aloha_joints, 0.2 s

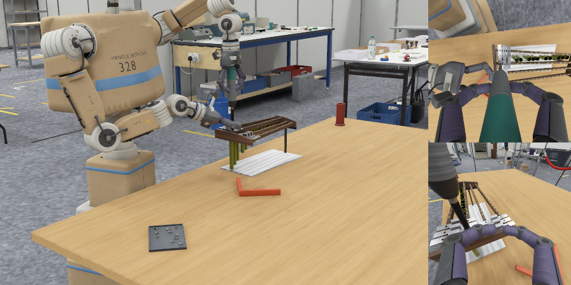R joints 13 -6 -56 98 10 -45 94, 397 142 181, 63 65 -41, 72 -70 0, 9, tips 0 -13 130, 0 13 130. L joints 126 22 -115 112 -68 26 68, 355 186 288, 0 0 -100, 35 94 0, 24, tips 0 22 129, 0 -19 129. Torso joints 537. Base. Camera 1088 -1554 640, -40 87 -27, 91 41 -3
[2.196, 0.388, -2.000, 1.962, -1.187, 0.452, 1.188, 0.19, 0.000, 0.022, 0.129, 0.000, -0.019, 0.129, 0.225, -0.102, -0.985, 1.716, 0.167, -0.791, 1.633, 0.07, 0.000, -0.013, 0.130, 0.000, 0.013, 0.130, 0.537, 0.000, 0.000, 0.000]

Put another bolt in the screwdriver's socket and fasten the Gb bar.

[2.179, 0.391, -2.008, 1.969, -1.177, 0.429, 1.191, 0.07, 0.000, 0.008, 0.123, 0.000, 0.002, 0.118, 0.225, -0.103, -0.984, 1.716, 0.167, -0.793, 1.634, 0.07, 0.000, -0.013, 0.130, 0.000, 0.013, 0.130, 0.537, 0.000, 0.000, 0.000]
